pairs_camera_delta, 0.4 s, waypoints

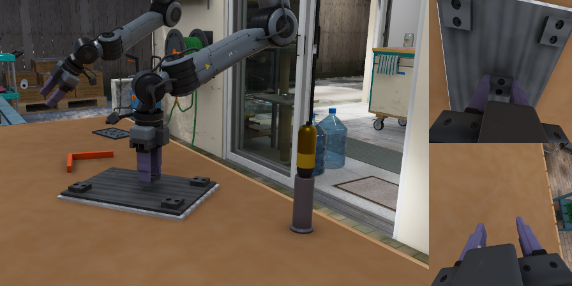R -559 -153 1505, -67 71 19, -52 -64 56, 56. L -154 74 1071, -2 97 25, -39 22 -89, 38. Base. Camera 400, 1 -97 -26

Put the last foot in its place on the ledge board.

R: position x=+25 y=+1 z=+70 rotation rx=-4.4 ry=+22.8 rz=-17.4 | L: position x=+2 y=+2 z=+3 rotation rx=+0.5 ry=-0.7 rz=-1.2 grip=-38 | base forward=+0 left=+0 turn_left=+0.0
